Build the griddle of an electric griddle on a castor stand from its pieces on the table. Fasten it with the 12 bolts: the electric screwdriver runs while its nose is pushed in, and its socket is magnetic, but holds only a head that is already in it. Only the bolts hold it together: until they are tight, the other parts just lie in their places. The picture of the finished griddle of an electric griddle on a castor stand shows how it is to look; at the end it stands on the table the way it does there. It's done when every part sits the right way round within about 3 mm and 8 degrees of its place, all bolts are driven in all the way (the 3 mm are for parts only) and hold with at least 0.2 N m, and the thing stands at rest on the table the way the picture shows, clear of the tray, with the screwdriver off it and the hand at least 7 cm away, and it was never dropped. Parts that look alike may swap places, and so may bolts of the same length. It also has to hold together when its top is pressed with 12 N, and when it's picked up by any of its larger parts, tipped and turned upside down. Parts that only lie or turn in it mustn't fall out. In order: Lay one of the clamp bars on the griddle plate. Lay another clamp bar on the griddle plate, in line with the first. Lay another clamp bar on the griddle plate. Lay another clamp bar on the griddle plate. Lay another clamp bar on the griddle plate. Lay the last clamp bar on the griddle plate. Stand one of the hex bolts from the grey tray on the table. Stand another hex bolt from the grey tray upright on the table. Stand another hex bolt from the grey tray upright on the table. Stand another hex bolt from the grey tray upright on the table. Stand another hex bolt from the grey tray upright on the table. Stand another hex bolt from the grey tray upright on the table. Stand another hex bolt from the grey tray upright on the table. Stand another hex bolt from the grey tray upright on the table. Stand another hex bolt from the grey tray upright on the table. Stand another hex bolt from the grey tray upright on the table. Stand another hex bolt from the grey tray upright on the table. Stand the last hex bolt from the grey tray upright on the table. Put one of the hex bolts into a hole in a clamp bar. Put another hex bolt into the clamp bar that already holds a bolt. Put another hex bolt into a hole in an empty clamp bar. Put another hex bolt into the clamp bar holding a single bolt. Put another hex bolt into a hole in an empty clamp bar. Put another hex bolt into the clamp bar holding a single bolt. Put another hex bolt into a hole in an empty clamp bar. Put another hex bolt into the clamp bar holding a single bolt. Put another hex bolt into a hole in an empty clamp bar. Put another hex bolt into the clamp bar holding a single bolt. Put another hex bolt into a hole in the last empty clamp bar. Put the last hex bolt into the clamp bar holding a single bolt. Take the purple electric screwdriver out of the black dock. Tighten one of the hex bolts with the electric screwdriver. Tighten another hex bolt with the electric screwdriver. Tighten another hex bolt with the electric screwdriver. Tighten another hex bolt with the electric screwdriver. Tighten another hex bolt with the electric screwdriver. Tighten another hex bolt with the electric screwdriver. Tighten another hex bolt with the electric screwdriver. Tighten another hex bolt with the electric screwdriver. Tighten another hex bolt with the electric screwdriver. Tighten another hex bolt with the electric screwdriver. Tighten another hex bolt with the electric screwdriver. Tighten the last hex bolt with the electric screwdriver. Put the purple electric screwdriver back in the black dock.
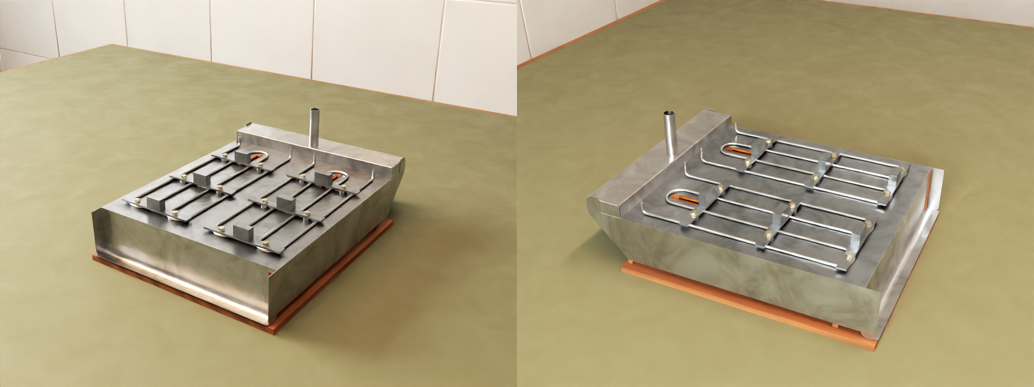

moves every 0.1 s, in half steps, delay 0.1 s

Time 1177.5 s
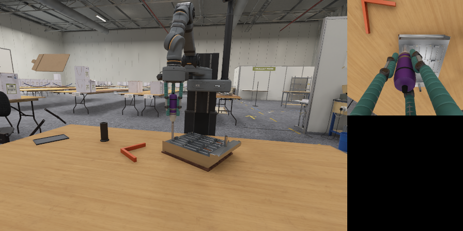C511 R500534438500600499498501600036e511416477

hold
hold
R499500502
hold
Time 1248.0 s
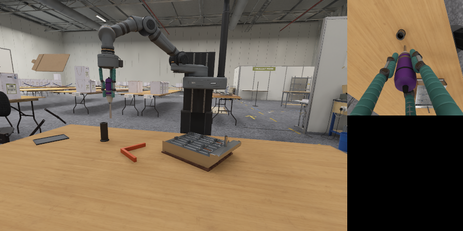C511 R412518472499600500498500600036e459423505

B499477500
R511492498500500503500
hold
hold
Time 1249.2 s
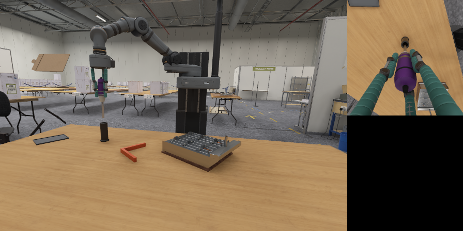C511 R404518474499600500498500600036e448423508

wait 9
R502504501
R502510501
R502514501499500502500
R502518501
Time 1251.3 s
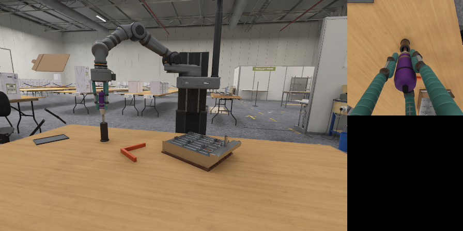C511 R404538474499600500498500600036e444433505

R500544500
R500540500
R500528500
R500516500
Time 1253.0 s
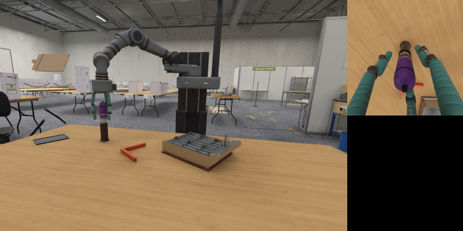C511 R404547474498600500498500600072e443437503

R502448501
R500440500
R500438500501500498500
R498442499
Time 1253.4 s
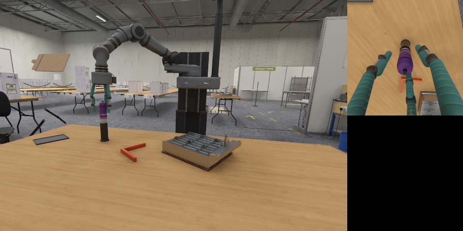C511 R404535474498600500498500600072e445429505

R500448500
R502454501
R502458501
R500460500
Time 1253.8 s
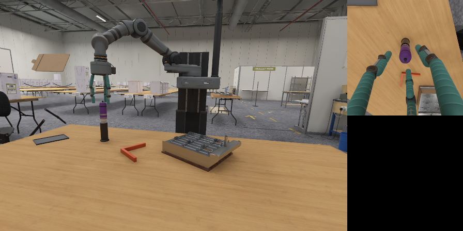C511 R404525475498600500498500600072e447425507

R500470500
R500482500
R500492500
hold
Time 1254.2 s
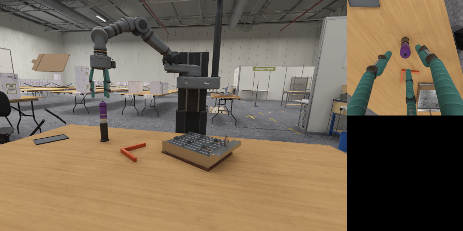C511 R404518475499600500498500600072e449423508

hold
hold
hold
hold
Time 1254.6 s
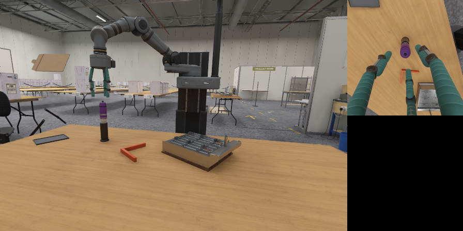C511 R404518474499600500498500600072e449423508

hold
hold
hold
hold
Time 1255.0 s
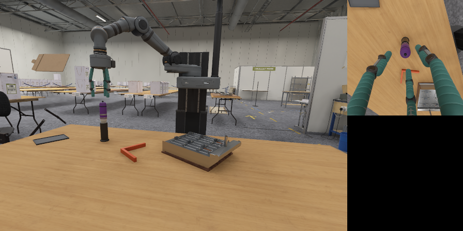C511 R404518474499600500498500600072e449423508

done
